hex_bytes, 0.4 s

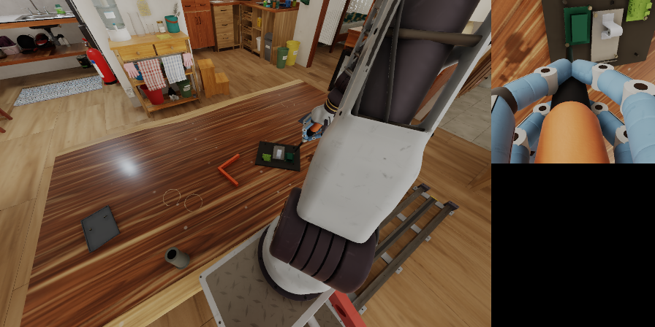R 269 458 549, -21 96 20, -95 -25 20, 0, tips 20 -7 145, 18 5 145, -18 4 145, -18 -9 146. Base. Head -34 50. Camera 1383, 0 77 64, 100 0 0

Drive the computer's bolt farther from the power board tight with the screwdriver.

8117E287E800800800FF3800800800800800800800800800800800800800800800800800
